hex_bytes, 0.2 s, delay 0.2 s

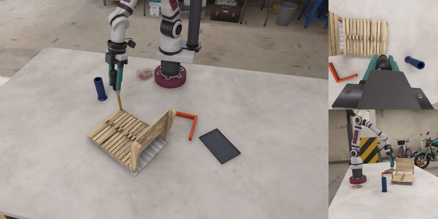R -200 575 723, -17 96 -21, -77 0 64, 31. Camera 765, 0 70 71, 100 1 0

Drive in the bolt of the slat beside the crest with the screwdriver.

7F280280F800800800FFF
